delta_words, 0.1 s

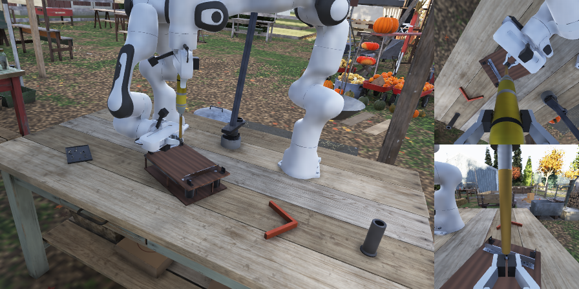R -105 466 980, 89 1 -45, -45 0 -89, 3. L -97 248 978, 1 100 0, -24 0 97, 34. Camera 648, 3 43 90, 100 -8 0

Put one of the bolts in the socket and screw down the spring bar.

R left 1 up 3 away 1 open 3 L right 0 close 34
